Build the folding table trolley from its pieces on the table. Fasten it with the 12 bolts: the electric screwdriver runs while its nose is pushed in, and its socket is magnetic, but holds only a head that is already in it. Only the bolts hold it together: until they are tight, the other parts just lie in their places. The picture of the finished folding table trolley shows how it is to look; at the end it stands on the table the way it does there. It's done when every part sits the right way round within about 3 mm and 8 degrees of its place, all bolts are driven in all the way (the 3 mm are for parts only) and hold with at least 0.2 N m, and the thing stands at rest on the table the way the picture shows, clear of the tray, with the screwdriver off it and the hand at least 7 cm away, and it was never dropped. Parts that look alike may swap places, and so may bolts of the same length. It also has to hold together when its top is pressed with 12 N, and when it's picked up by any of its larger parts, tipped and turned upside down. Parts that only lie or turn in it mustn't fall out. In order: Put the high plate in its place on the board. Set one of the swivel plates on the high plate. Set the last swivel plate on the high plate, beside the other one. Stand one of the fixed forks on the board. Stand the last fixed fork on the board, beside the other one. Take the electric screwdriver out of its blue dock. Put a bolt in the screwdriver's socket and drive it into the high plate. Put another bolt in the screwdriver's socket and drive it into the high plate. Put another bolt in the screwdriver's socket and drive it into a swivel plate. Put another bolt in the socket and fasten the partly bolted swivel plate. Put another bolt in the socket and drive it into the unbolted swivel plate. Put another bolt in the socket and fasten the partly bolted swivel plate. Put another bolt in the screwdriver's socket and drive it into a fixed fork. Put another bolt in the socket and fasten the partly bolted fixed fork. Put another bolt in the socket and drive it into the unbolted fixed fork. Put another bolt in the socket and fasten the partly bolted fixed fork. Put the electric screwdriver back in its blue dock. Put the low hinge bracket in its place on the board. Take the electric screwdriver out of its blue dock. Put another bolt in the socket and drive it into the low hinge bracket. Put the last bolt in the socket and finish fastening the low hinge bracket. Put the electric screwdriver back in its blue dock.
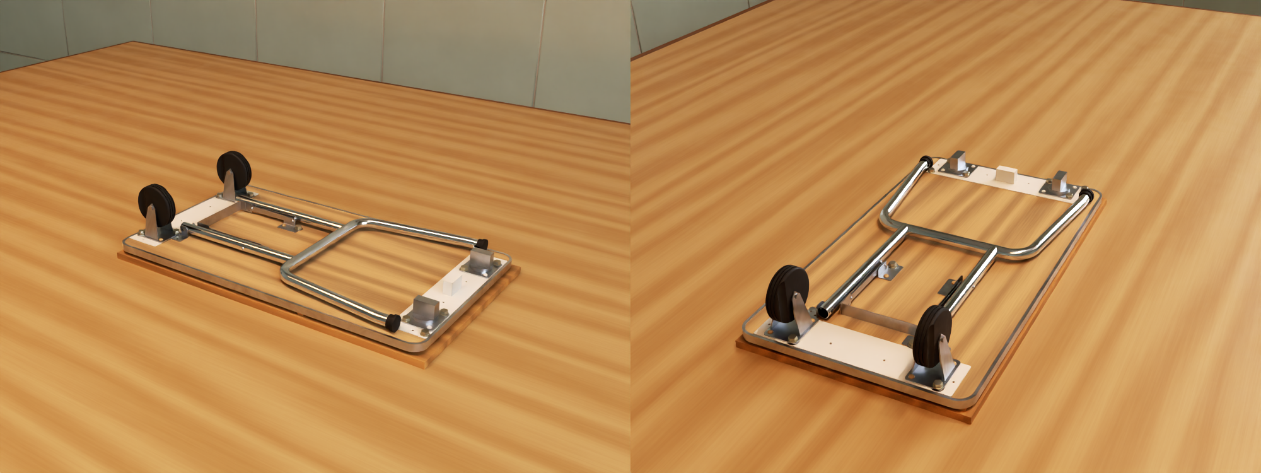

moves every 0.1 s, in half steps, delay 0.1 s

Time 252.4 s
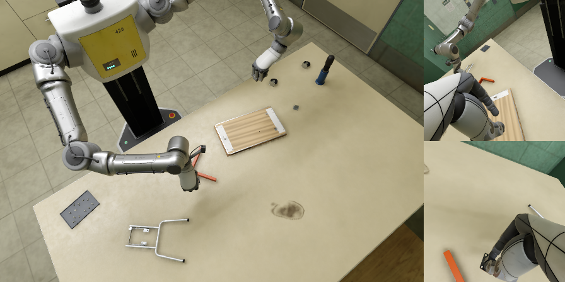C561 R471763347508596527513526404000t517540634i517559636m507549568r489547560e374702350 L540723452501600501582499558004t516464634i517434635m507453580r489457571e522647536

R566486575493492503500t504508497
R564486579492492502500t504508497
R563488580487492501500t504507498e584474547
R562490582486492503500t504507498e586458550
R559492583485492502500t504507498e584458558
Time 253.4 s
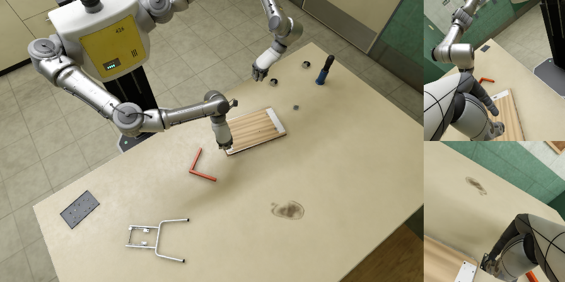C561 R503761389502600502526502403000t517540634i517559636m507549568r489547560e415690379 L540723452501600501582499558004t516464634i517434635m507453580r489457571e522647536

R503536528489496498500t504508498 L497498501
R499540509t504508497
R498532499t504508497
R497522501t504508498
R496512502t504508498
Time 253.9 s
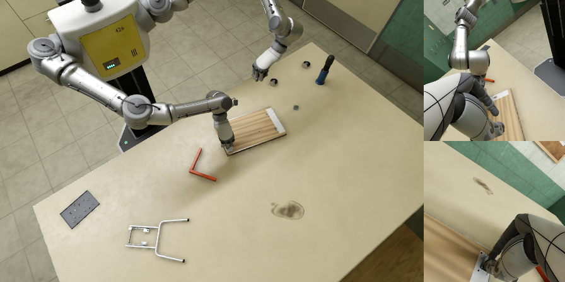C561 R505771393502600496528495404000t517540634i517559636m507549568r489547560e420692388 L540723452501600501582499558004t516464634i517434635m507453580r489457571e523646535

Rt504508498
Rt504508498
Rt504508498
Rt504508498
Rt504508497
Rt504508497
Rt504508497
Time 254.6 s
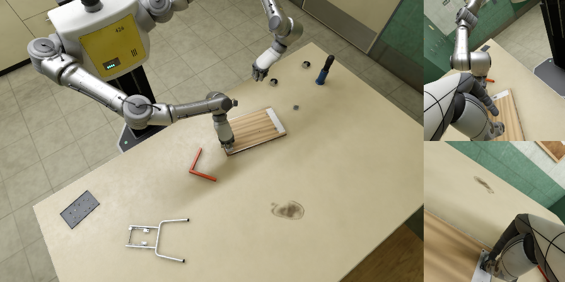C561 R505772394503600496528495404000t517540634i517559636m507549568r489547560e420693388 L540723452501600500582499558004t516464634i517434635m507453580r489457571e523646536

Rt504508498
Rt504508498
Rt504508498
Rt504508498
Rt504508498
Rt504508498
